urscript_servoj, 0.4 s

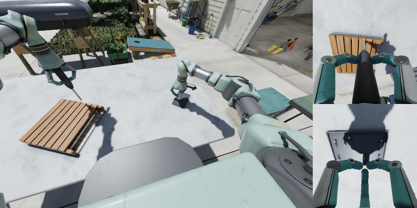R joints 68 41 -71 77 -142 110 71, 568 -308 798, -1 0 -100, -28 96 1, 10, tips 0 -13 132, 11 6 133, -11 6 133. L joints 106 22 -123 32 -97 113 -112, 651 326 999, -6 -1 -100, 17 -99 -1, 28, tips 0 22 132, 20 -12 133, -18 -11 131. Torso joints 323. Base. Head -15 50. Camera 102 -20 1352, 61 -16 -77, -26 -97 0
servoj([1.1838, 0.7185, -1.2366, 1.3458, -2.4826, 1.9158, 1.2424]) # right
rq_move(237) # right
set_thumb([0.000, -0.013, 0.132]) # right
set_index([0.011, 0.006, 0.133]) # right
set_middle([-0.011, 0.006, 0.133]) # right
servoj([1.8489, 0.3810, -2.1382, 0.5600, -1.6860, 1.9737, -1.9499]) # left
rq_move(205) # left
set_thumb([0.000, 0.022, 0.132]) # left
set_index([0.020, -0.012, 0.133]) # left
set_middle([-0.018, -0.011, 0.131]) # left
set_torso([0.323])
set_base([0.000, 0.000, 0.0000])
set_head([-0.2615, 0.8806])

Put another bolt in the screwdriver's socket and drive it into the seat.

servoj([1.1664, 0.7177, -1.2323, 1.3465, -2.4883, 1.8943, 1.2534]) # right
servoj([1.8509, 0.3810, -2.1388, 0.5609, -1.6865, 1.9755, -1.9497]) # left
rq_move(232) # left
set_thumb([0.000, 0.005, 0.119]) # left
set_index([-0.003, 0.002, 0.114]) # left
set_middle([0.002, 0.001, 0.117]) # left
set_base([0.000, 0.000, -0.0003])
set_head([-0.2596, 0.8806])
